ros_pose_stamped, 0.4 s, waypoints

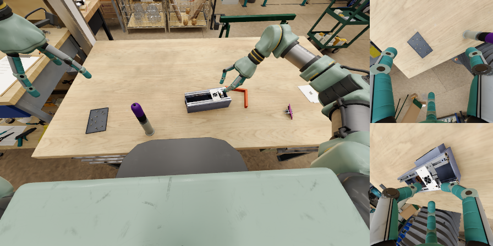R 537 -231 126, -7 48 -88, -80 -55 -24, 45, tips 0 -31 147, 27 15 147, -26 16 146. L 430 372 305, 0 0 -100, 0 -100 0, 142, tips 0 82 147, 71 -41 147, -71 -41 147. Base. Camera 92 -3 569, 49 -2 -87, -5 -100 0
right_pose: {position: {x: 0.5371, y: -0.2309, z: 0.1256}, orientation: {x: -0.868, y: 0.428, z: 0.140, w: 0.207}}
right_gripper: {position: 0.0454}
right_thumb: {thumb_x: 0.0000, thumb_y: -0.0311, thumb_z: 0.1466}
right_index: {index_x: 0.0265, index_y: 0.0151, index_z: 0.1468}
right_middle: {middle_x: -0.0262, middle_y: 0.0156, middle_z: 0.1464}
left_pose: {position: {x: 0.4302, y: 0.3721, z: 0.3046}, orientation: {x: -1.000, y: 0.000, z: 0.001, w: 0.000}}
left_gripper: {position: 0.1421}
left_thumb: {thumb_x: 0.0000, thumb_y: 0.0820, thumb_z: 0.1466}
left_index: {index_x: 0.0711, index_y: -0.0410, index_z: 0.1465}
left_middle: {middle_x: -0.0711, middle_y: -0.0410, middle_z: 0.1465}
base: {forward: 0.0000, left: 0.0000, turn_left: 0.000}

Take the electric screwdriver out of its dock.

right_pose: {position: {x: 0.5368, y: -0.2312, z: 0.1873}, orientation: {x: -0.868, y: 0.428, z: 0.139, w: 0.207}}
right_gripper: {position: 0.0664}
right_thumb: {thumb_x: 0.0000, thumb_y: -0.0426, thumb_z: 0.1466}
right_index: {index_x: 0.0357, index_y: 0.0204, index_z: 0.1469}
right_middle: {middle_x: -0.0367, middle_y: 0.0212, middle_z: 0.1464}
left_pose: {position: {x: 0.4301, y: 0.3723, z: 0.3046}, orientation: {x: -1.000, y: 0.000, z: 0.001, w: 0.000}}
base: {forward: 0.0000, left: -0.0002, turn_left: 0.000}
